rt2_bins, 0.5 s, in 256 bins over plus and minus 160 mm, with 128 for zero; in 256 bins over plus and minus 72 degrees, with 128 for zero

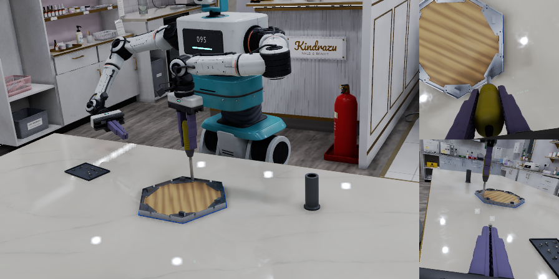R 364 -249 81, 17 96 -23, 99 -17 0, 2. L 398 162 141, 0 0 -100, -11 -99 0, 34. Base. Camera 1464 1358 721, -66 -68 -34, -70 71 -7

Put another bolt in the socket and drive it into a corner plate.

0 128 128 128 128 128 128 255 128 129 128 128 128 233 207 128 128 128
